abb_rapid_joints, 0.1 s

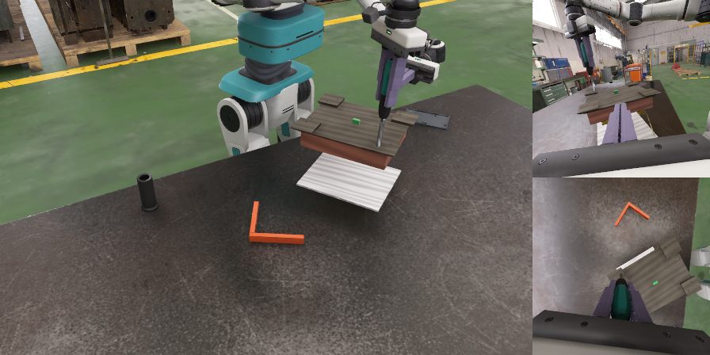R joints 103 30 -94 62 -82 99 148, 580 -248 321, -1 -3 -100, -90 44 0, 27. L joints 27 34 -38 90 -58 60 -82, 450 9 212, 0 -99 -13, -100 0 0, 2. Torso joints 409. Base. Camera 1045 -1125 802, -56 58 -59, 72 69 0
T_ROB_R: MoveAbsJ [103.4,30.2,-94.2,61.7,-82.0,99.1,147.5], vmax, fine, tool0;
T_ROB_R: g_MoveTo 26.9;
T_ROB_L: MoveAbsJ [27.2,33.9,-37.7,89.5,-58.2,60.5,-81.9], vmax, fine, tool0;
T_ROB_L: g_MoveTo 1.6;
Set_torso [408.6];
Set_base [0.0,0.0,0.0];

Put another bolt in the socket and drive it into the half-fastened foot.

T_ROB_R: MoveAbsJ [102.7,30.4,-93.1,62.1,-82.9,99.1,122.3], vmax, fine, tool0;
T_ROB_R: g_MoveTo 0.0;
T_ROB_L: MoveAbsJ [27.2,33.9,-37.7,89.5,-58.2,60.5,-82.0], vmax, fine, tool0;
T_ROB_L: g_MoveTo 0.0;
